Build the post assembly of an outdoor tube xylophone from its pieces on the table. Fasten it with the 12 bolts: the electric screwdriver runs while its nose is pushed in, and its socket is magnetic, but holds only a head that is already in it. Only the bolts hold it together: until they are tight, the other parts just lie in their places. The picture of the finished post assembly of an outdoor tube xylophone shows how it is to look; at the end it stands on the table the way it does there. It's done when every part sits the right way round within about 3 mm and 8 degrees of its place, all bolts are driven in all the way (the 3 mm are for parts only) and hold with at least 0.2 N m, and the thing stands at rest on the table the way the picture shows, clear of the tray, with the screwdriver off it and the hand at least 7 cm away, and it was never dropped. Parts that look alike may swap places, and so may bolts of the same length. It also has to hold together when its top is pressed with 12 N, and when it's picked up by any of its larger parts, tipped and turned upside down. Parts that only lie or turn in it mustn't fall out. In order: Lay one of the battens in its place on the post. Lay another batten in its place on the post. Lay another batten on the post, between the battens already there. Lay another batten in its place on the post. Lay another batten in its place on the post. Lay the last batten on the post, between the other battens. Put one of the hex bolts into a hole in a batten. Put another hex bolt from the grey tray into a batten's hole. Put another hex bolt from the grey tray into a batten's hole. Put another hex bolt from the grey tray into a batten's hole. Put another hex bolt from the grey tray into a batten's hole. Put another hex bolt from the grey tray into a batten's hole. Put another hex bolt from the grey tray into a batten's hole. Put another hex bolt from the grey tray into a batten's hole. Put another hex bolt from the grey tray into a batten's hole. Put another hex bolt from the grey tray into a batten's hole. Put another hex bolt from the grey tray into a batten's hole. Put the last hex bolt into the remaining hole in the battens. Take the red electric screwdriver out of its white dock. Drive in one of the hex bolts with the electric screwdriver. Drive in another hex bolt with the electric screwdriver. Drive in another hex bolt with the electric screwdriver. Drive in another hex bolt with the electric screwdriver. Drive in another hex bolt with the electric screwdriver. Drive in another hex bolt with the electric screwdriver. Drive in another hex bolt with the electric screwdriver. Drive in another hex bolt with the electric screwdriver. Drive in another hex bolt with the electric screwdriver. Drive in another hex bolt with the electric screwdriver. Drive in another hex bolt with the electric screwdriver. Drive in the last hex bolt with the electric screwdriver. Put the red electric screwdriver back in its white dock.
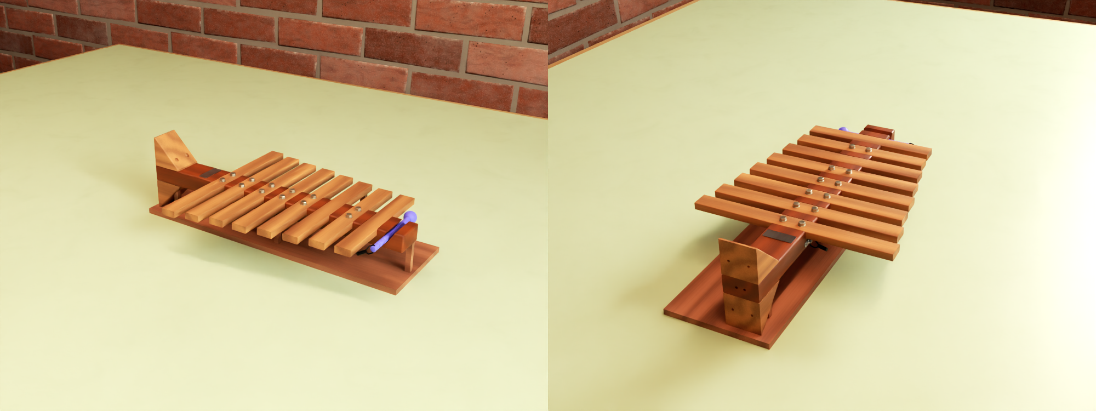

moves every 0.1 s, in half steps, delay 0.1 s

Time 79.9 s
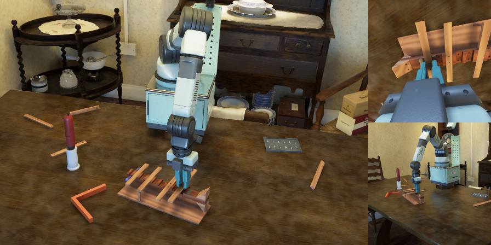C531 R514749558506600496410507543016e518622603

R500510500
R500514500
R500514500
R500512500
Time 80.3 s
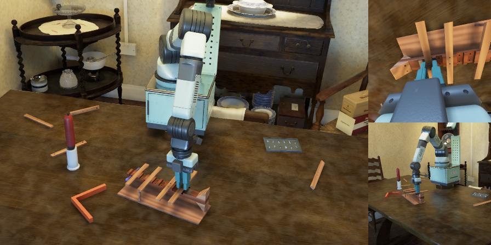C531 R514751558506600496410507543016e518623603

hold
hold
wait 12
R502502499
R502504499
